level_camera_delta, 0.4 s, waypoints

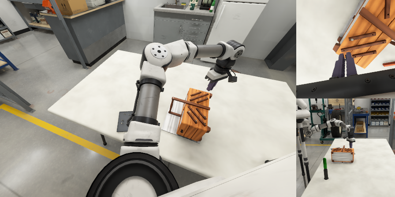R 356 449 468, -1 100 0, -92 0 -39, 6. Base. Head -16 49. Camera 658, 0 76 65, 100 0 0

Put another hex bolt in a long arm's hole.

R505508501500500500497 B500500500 E500500
